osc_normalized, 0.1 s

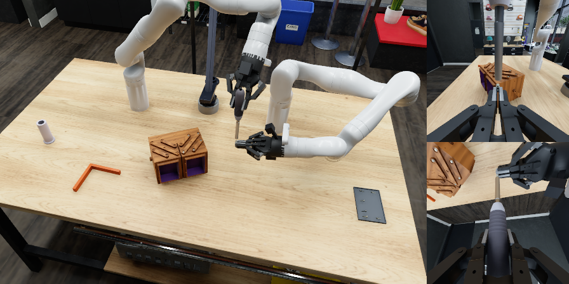R 400 195 379, 64 -14 -76, 23 97 1, 29. L 400 218 195, 1 -99 -14, -100 -1 0, 2. Camera 1250 296 1046, -69 -15 -70, -22 98 1

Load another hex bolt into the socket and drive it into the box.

[-0.003, 0.001, -0.017, 0.000, 0.000, 0.000, 1.00, 0.000, 0.000, 0.000, 0.000, 0.000, 0.000, 0.98]
